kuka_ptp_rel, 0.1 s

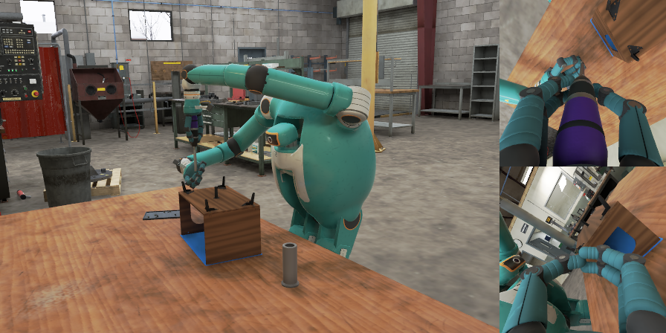R joints 12 53 -16 96 -35 62 -132, 397 -195 942, 17 99 0, 59 -10 -80, 0, tips 0 -4 128, 12 3 129, -12 4 130. L joints 122 2 -78 50 -69 91 113, 408 -203 1088, 1 -2 -100, 77 64 0, 21, tips 0 19 144, 12 -20 146, -12 -18 146. Torso joints 485. Base. Camera 1099 1338 1319, -51 -84 -20, -85 52 -3

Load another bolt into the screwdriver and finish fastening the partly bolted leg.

L: PTP_REL {A1 -0.11, A2 0.36, A3 -0.01, A4 0.99, A5 -0.02, A6 -0.22, A7 0.58}
L: GRIP(6.1)
